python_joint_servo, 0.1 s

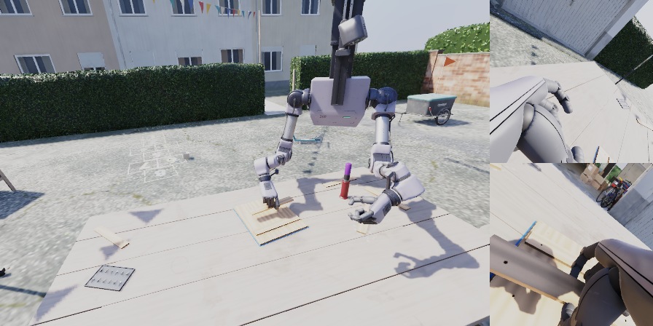R joints 2 10 107 31 -77 -33, 470 -247 50, 1 1 -100, 80 60 1, 19, tips 15 24 108, 23 70 109, 5 45 62, -12 43 56, -28 40 51. L joints 32 1 82 53 -72 36, 647 86 228, -8 -93 -35, -97 0 23, 30, tips 15 -15 109, 24 -77 109, 5 -44 74, -11 -40 66, -27 -38 60. Torso joints 467. Base. Camera 1399 6 734, -84 -36 -41, -37 93 -5
right.servo_j([0.043, 0.170, 1.868, 0.538, -1.349, -0.569])
right.gripper.move(0.019)
right.move_thumb(0.015, 0.024, 0.108)
right.move_index(0.023, 0.070, 0.109)
right.move_middle(0.005, 0.045, 0.062)
right.move_ring(-0.012, 0.043, 0.056)
right.move_little(-0.028, 0.040, 0.051)
left.servo_j([0.554, 0.017, 1.439, 0.919, -1.264, 0.633])
left.gripper.move(0.030)
left.move_thumb(0.015, -0.015, 0.109)
left.move_index(0.024, -0.077, 0.109)
left.move_middle(0.005, -0.044, 0.074)
left.move_ring(-0.011, -0.040, 0.066)
left.move_little(-0.027, -0.038, 0.060)
torso.move(0.467)
base.move(0.000, 0.000, 0.000)

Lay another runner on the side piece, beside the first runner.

right.servo_j([0.039, 0.167, 1.871, 0.539, -1.347, -0.569])
right.gripper.move(0.004)
right.move_thumb(0.017, 0.035, 0.105)
right.move_index(0.022, 0.061, 0.106)
right.move_middle(0.005, 0.045, 0.063)
left.servo_j([0.552, 0.020, 1.442, 0.921, -1.267, 0.633])
left.move_thumb(0.015, -0.016, 0.109)
left.move_index(0.023, -0.077, 0.109)
left.move_ring(-0.012, -0.040, 0.065)
base.move(0.001, -0.002, -0.002)
